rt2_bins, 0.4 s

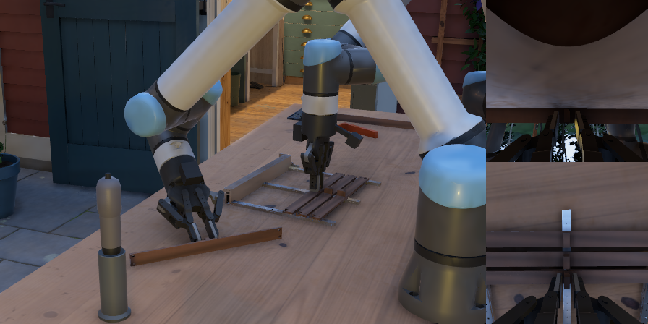R 377 39 40, 0 1 -100, 14 99 1, 15. L 496 373 27, -60 56 -57, -68 -74 -1, 24. Camera 13 1418 513, 35 -89 -29, -93 -37 1

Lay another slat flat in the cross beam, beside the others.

0 128 128 128 128 128 128 211 128 128 128 128 128 128 255
